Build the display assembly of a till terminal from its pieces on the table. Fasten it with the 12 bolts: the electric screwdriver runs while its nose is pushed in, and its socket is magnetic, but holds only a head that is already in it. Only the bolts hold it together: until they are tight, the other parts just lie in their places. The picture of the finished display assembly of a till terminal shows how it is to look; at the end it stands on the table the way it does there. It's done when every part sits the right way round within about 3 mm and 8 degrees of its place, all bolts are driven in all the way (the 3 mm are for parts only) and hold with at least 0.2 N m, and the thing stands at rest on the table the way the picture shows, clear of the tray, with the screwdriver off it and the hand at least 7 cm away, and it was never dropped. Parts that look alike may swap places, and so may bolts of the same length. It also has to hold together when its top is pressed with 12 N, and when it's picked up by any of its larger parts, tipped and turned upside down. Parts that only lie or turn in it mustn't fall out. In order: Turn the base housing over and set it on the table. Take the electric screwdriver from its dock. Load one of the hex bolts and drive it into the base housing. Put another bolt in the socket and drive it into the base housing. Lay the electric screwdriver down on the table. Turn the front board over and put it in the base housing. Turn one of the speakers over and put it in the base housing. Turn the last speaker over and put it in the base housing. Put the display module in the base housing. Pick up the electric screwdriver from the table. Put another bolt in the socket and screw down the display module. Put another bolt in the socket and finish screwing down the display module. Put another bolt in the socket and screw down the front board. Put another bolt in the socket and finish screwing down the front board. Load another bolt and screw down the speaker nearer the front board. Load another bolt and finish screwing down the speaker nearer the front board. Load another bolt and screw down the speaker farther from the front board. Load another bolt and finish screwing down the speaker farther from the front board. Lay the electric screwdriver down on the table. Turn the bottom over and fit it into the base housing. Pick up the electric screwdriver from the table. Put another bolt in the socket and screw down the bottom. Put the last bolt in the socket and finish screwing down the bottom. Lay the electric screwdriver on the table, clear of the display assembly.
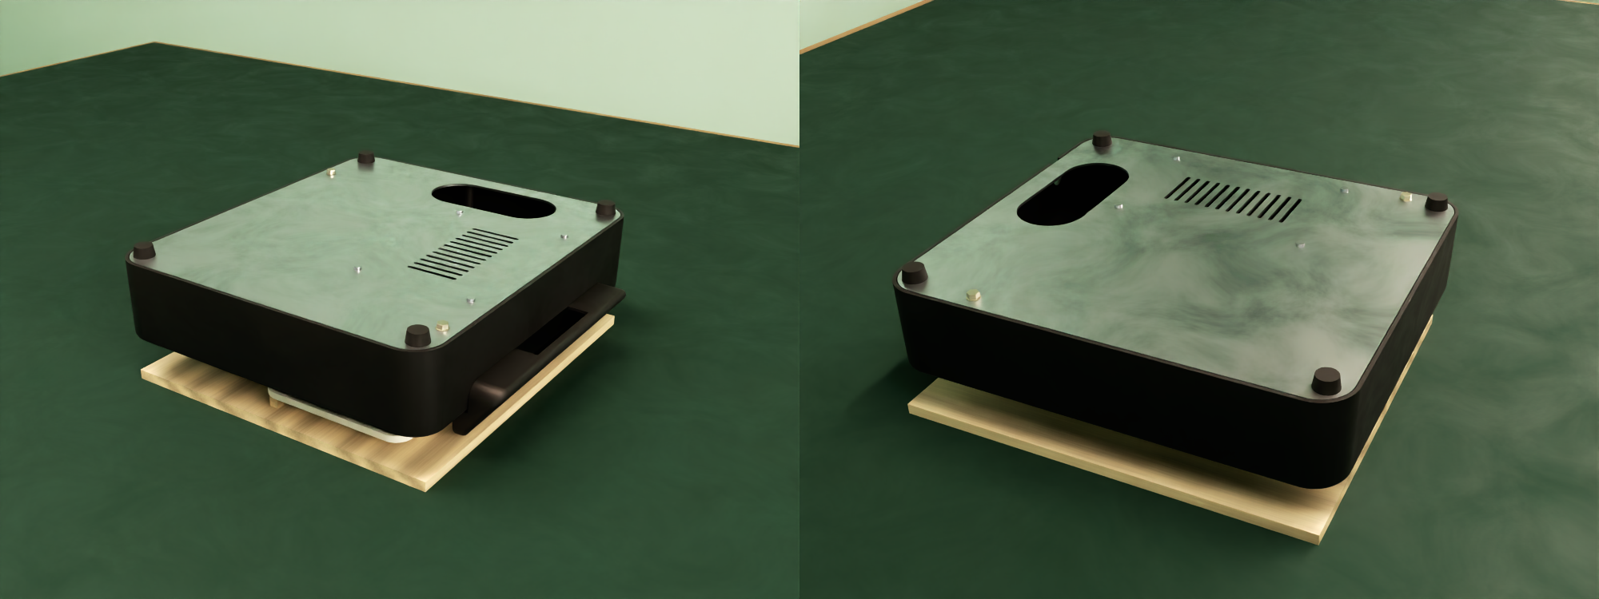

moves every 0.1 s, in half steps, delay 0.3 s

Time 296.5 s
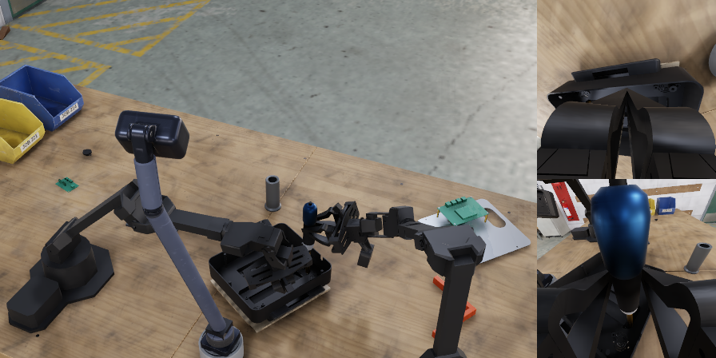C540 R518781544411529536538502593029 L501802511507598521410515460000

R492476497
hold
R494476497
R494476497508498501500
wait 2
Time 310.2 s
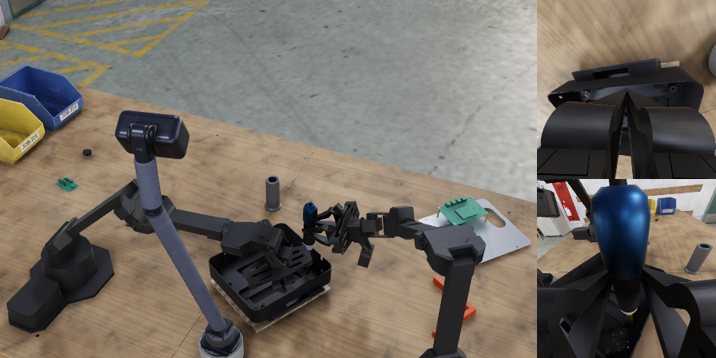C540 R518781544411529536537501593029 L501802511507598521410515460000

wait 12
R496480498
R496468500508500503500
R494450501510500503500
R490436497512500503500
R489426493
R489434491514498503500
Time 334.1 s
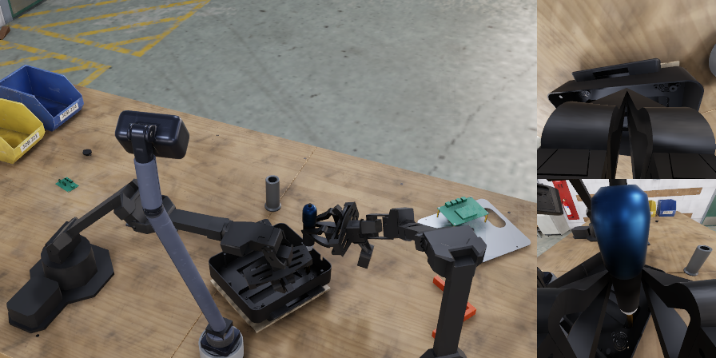C540 R517781543411528536537499593029 L501802511507598521410515460000

R500486502
R494480501
R494478501
R494476503
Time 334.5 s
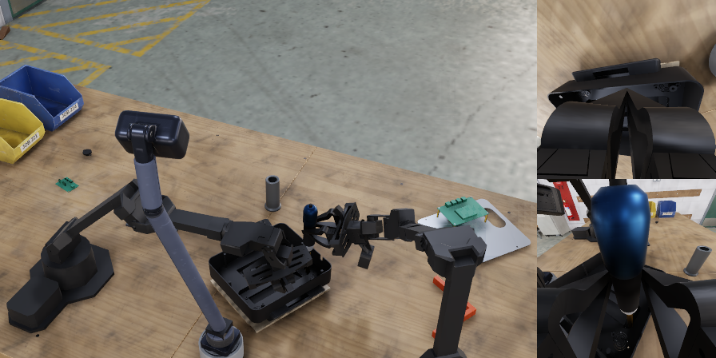C540 R518781543411528536537498593029 L501802511507598521410515460000

R499480506
R505486509
R505488511
hold
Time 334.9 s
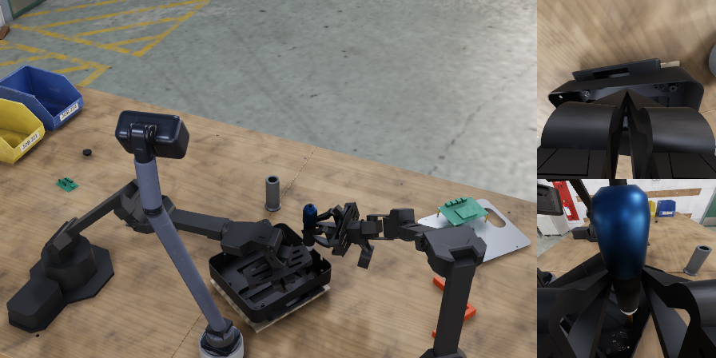C540 R518781543411528536537499593029 L501802511507598521410515460000

R501482506
R496478500
hold
hold
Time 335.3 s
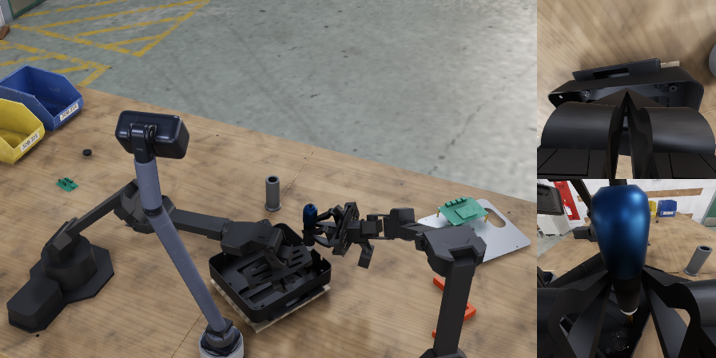C540 R518781543411528536537499593029 L501802511507598521410515460000

hold
hold
R498478500
hold
hold
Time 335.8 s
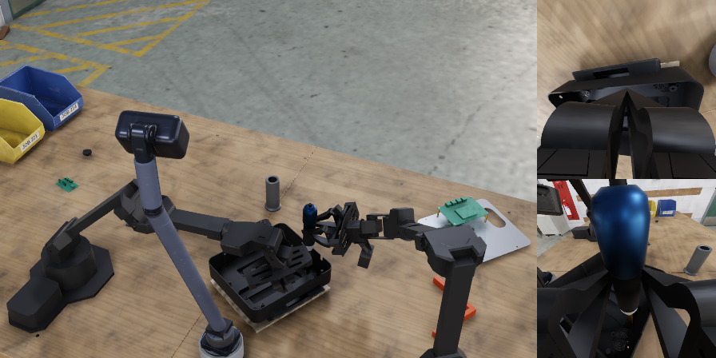C540 R518781543411528536537499593029 L501802511507598521410515460000

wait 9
R498476500
R496464502508500503500
R494448501510500505500
R490434499
R486424497510500505500
R488432497510500503500
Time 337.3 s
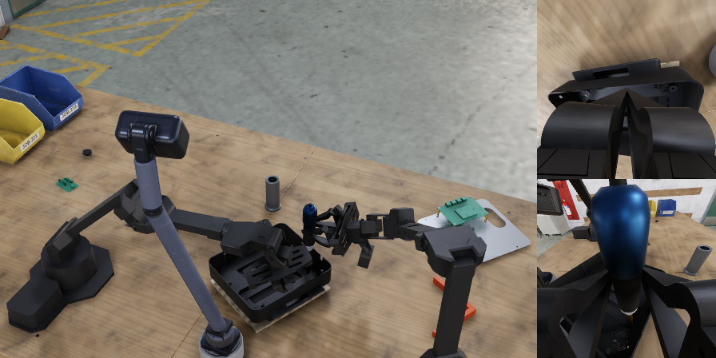C540 R518781543411529536537499593029 L501802511507598521410515460000

R492450499
hold
hold
hold
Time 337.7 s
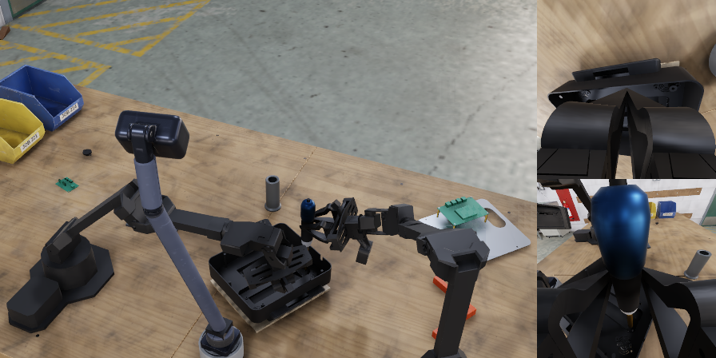C540 R516776542411528536537500593029 L501802511507598521410515460000

hold
hold
hold
hold
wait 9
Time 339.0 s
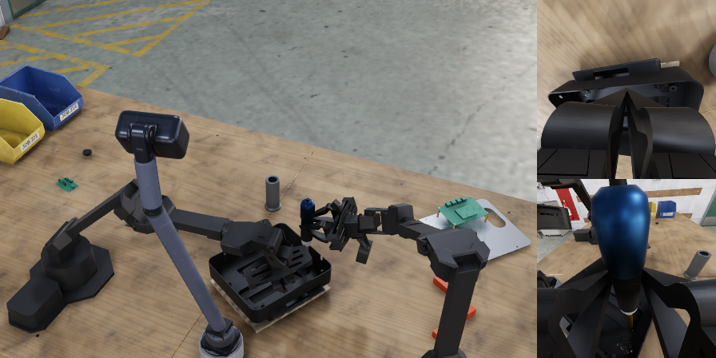C540 R516776542411529536537499593029 L501802511507598521410515460000

hold
hold
hold
hold
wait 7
